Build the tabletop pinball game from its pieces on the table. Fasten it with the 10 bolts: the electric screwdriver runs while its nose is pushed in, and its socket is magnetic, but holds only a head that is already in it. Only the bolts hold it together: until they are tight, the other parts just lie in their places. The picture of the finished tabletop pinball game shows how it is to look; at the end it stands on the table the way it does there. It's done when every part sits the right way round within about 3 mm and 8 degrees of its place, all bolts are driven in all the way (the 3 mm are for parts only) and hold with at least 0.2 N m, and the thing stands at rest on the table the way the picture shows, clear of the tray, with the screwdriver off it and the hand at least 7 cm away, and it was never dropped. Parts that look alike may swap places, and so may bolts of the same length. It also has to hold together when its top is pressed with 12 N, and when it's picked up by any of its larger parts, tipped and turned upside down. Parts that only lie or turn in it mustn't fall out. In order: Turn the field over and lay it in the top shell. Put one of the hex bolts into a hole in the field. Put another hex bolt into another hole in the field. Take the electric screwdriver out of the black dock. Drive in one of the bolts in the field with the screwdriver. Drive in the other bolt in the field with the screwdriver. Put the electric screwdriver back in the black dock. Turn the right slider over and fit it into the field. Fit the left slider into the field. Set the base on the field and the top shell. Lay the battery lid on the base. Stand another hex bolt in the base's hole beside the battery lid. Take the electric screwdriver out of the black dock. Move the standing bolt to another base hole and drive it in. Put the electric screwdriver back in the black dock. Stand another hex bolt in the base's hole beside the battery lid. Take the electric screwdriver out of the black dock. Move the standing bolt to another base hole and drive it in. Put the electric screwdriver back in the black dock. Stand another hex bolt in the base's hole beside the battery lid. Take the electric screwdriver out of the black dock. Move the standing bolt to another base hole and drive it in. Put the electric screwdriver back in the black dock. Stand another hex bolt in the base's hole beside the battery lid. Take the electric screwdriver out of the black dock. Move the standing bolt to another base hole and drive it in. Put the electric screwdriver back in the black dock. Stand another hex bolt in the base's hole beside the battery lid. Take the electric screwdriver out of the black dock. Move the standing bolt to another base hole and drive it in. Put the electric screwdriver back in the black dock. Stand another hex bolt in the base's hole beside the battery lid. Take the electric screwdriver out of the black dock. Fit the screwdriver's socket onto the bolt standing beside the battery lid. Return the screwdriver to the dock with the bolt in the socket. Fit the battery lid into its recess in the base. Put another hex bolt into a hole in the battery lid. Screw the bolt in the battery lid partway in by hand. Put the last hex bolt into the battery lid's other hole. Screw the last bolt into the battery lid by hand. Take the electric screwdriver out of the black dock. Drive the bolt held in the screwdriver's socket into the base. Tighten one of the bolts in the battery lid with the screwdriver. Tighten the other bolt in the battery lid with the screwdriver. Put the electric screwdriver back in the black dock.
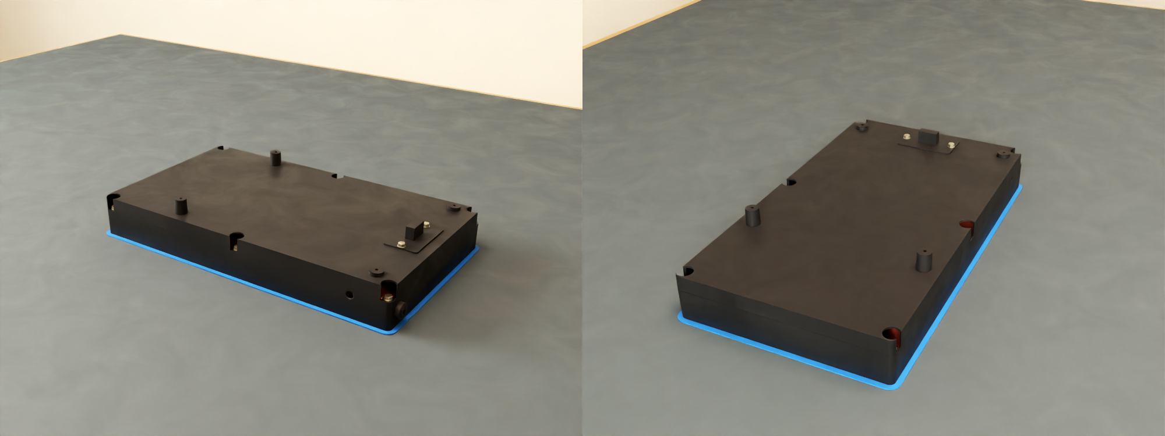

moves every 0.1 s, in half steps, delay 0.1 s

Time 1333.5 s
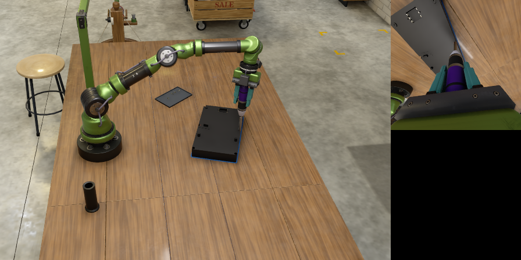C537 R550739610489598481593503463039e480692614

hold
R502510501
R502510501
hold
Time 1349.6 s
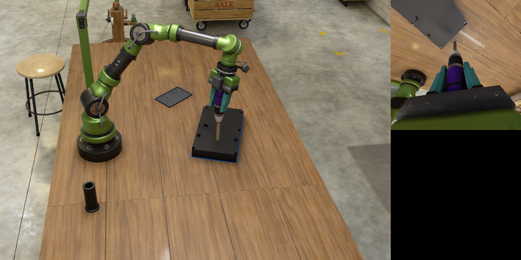C537 R523719572485598487572502431039e459666606

R421492432498530499500
R417496437500532500500
R414498441500532500500
R414498442500534500500
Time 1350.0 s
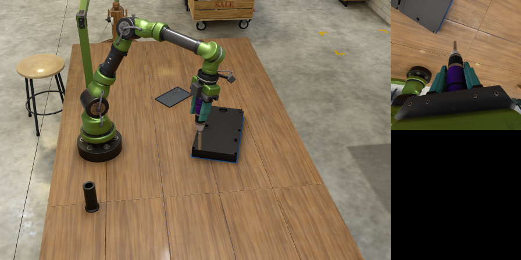C537 R505718557482598490555502416039e449659601

R414498442499534502500
R415498439499536502500
R417498437500538500500
R419496434500538500500
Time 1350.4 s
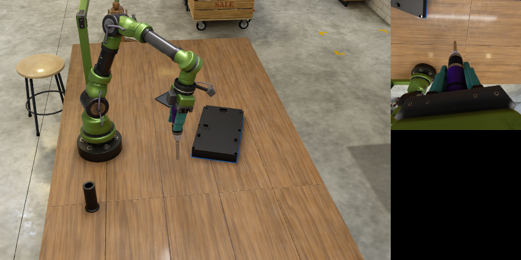C537 R486718543480598495531502405039e439654596

R419498432500540500500
R419500432500542500500
R420498434499542502500
R420498436499542502500
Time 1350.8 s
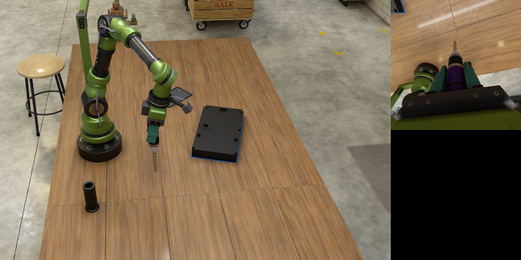C537 R468718528480598502500502400039e437654591

R418498442498542499500
R411498450498542499500
R405496461499542502500
R403494469500542500500
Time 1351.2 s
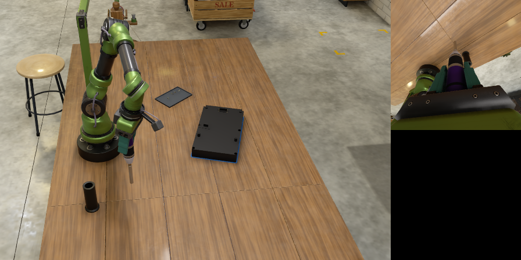C537 R450718516481598508468502405039e440655586

R408494480500536500500
R416494492499528502500
R431496505499518502500
R448500517500508500500
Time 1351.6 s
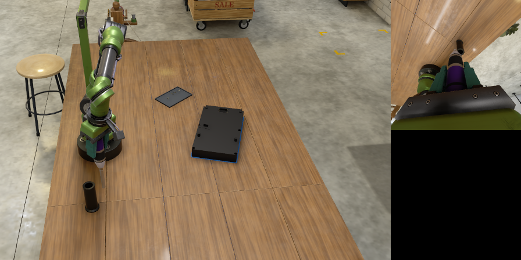C537 R429717511484598513443502418039e439655581

R463500522500502500500
R475500519
R484498512
R494498506
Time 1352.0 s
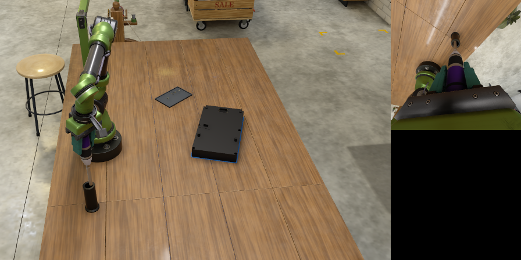C537 R420718515484598514440502420039e432652584

hold
hold
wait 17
R498498499
R496500501
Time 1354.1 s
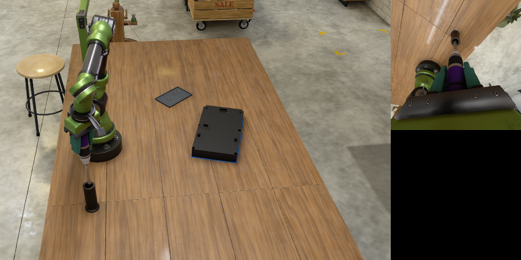C537 R419718516484598514440502420039e431652585

R496508501
R498518499
R501540498
R501560498
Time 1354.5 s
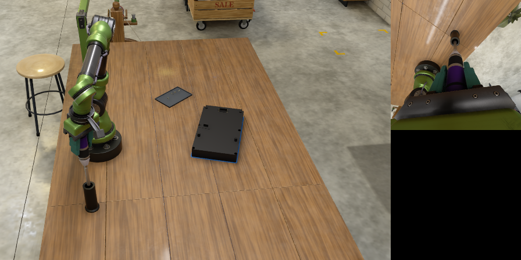C537 R419720516484598514440502420039e431652585

R499570497
R497570497
R499560497
R503550499499500502500
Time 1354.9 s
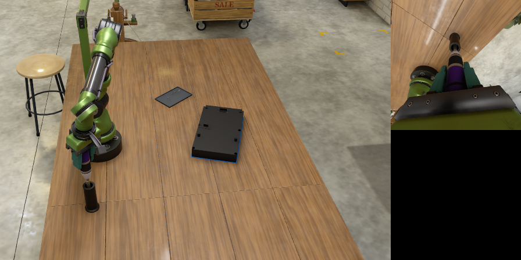C537 R418735515484598514440502420039e437654580

R504534501
R501522503500500500500
R502514501
R500508500
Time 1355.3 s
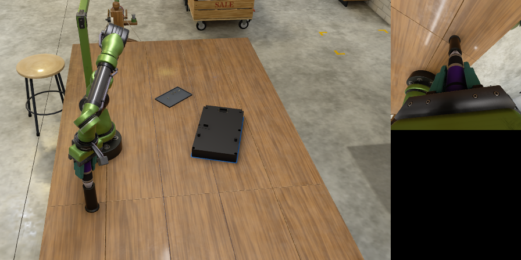C537 R419744515484598514440502420039e441656577

hold
R500504500
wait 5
R499506502500500500522
hold
hold
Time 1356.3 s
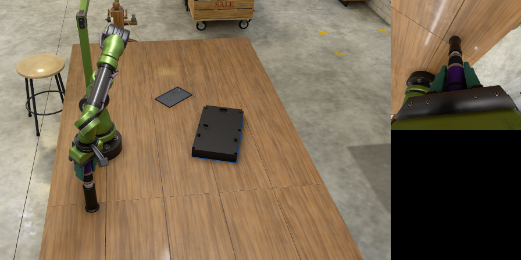C537 R419744515484598514440502420039e442657577

hold
R500500500
hold
hold
hold
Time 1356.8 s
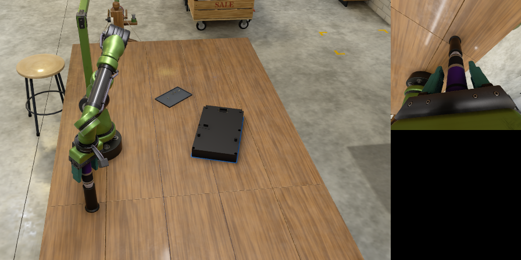C537 R419745516484598514440502420061e442657577

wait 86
R501498498
R506488496
R511474491
R519456485
R528442480
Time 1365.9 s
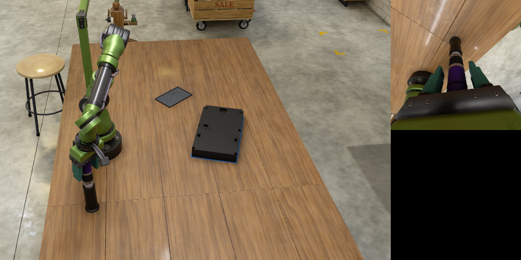C537 R420742514484598514440502420061e442657577

R540430475500498500500
R550426474500494500460
R570448491501482498460
R586480513499468497460
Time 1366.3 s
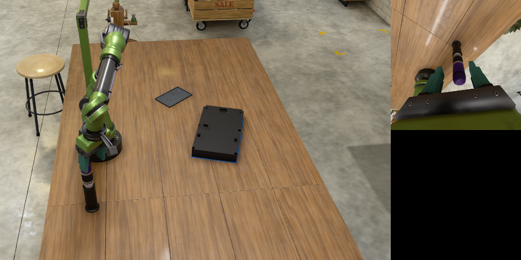C537 R429727509484598514442502419061e442656578

R594506528499460497500
R593520537499456497466
R593524545499454496500
R590524552499456496500
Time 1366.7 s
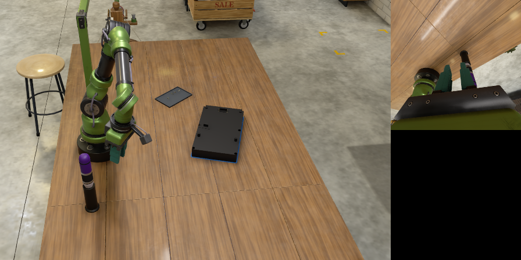C537 R448727515482598508467501406021e441655584

R586524558499456496500
R583526563499454496500
R578524570501454496500
R572520576501454496500
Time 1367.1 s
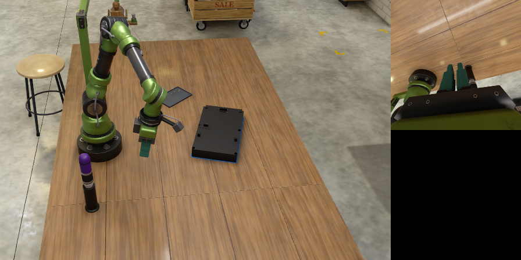C537 R467732527483599501502501400011e438654591

R563516584501454496500
R558514588501454496500
R553512589501454496500
R551510590501454496500
